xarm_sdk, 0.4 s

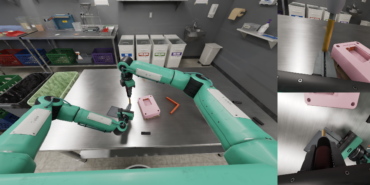R 602 52 239, -1 0 -100, -87 -50 1, 30. L 592 54 99, 95 -25 -16, -25 -97 0, 2. Base. Camera 138 -2 708, 70 -2 -72, -3 -100 0
right.set_servo_cartesian([602.4, 52.0, 239.3, 179.5, 0.3, -60.1])
right.set_gripper_position(230)
left.set_servo_cartesian([591.6, 53.7, 99.1, 178.5, -80.6, -13.2])
left.set_gripper_position(12)
base.move(0.0, 0.0, 0.0)

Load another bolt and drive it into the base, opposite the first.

right.set_servo_cartesian([603.0, 52.8, 242.9, 179.8, 0.4, -60.1])
right.set_gripper_position(74)
left.set_servo_cartesian([591.6, 53.1, 102.5, 178.2, -81.2, -13.0])
left.set_gripper_position(4)
base.move(0.0, 0.2, 0.0)
